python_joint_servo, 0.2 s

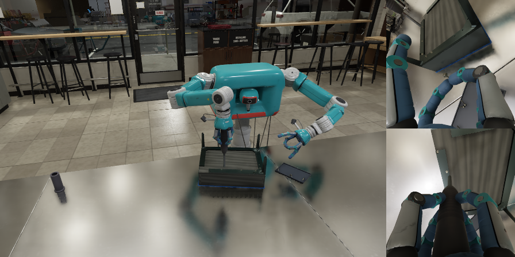R joints 79 54 -53 80 90 -104 -68, 537 -275 238, -1 6 -100, -36 93 6, 25, tips 0 -19 122, 18 0 122, 0 20 122, -19 0 122. L joints 53 46 -52 94 -67 49 -145, 481 57 135, 0 -87 -50, -100 0 0, 0, tips 0 6 111, 75 0 121, 0 -5 110, -76 0 122. Torso joints 397. Base. Camera 1484 -544 793, -89 12 -45, 15 99 -3
right.servo_j([1.381, 0.949, -0.925, 1.404, 1.579, -1.807, -1.195])
right.gripper.move(0.025)
right.move_thumb(0.000, -0.019, 0.122)
right.move_index(0.018, 0.000, 0.122)
right.move_middle(0.000, 0.020, 0.122)
right.move_ring(-0.019, 0.000, 0.122)
left.servo_j([0.924, 0.804, -0.908, 1.644, -1.170, 0.856, -2.539])
left.gripper.move(0.000)
left.move_thumb(0.000, 0.006, 0.111)
left.move_index(0.075, 0.000, 0.121)
left.move_middle(0.000, -0.005, 0.110)
left.move_ring(-0.076, 0.000, 0.122)
torso.move(0.397)
base.move(0.000, 0.000, 0.000)

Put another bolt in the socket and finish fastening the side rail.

right.servo_j([1.410, 0.873, -0.887, 1.343, 1.648, -1.820, -1.153])
right.gripper.move(0.010)
right.move_thumb(0.000, 0.007, 0.106)
right.move_index(-0.016, 0.000, 0.097)
right.move_middle(0.000, -0.016, 0.097)
right.move_ring(0.015, 0.000, 0.097)
left.servo_j([0.923, 0.803, -0.909, 1.642, -1.170, 0.855, -2.541])
left.move_thumb(0.000, 0.001, 0.108)
left.move_index(0.075, 0.000, 0.122)
left.move_middle(0.000, 0.003, 0.104)
